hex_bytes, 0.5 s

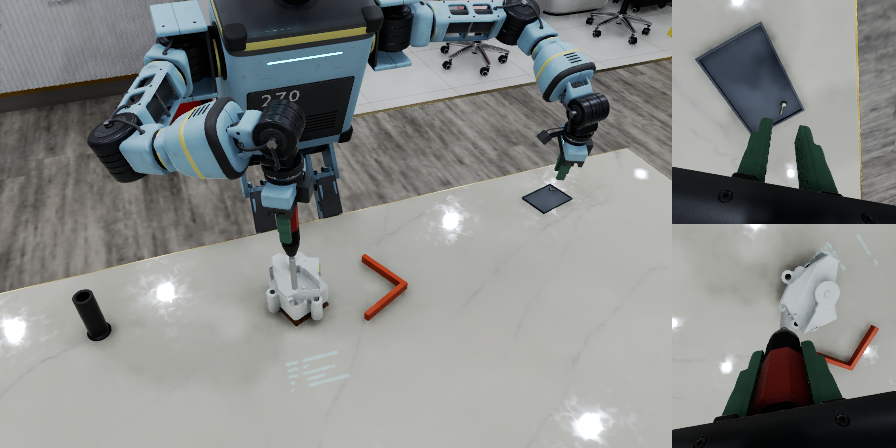R -84 638 703, 1 100 0, 19 -1 98, 33. L 601 833 1145, 3 98 17, 13 -18 98, 23. Camera 910, 0 67 75, 100 0 0

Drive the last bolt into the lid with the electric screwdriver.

800800800800800800D137967C5A357CF8127B7E8F
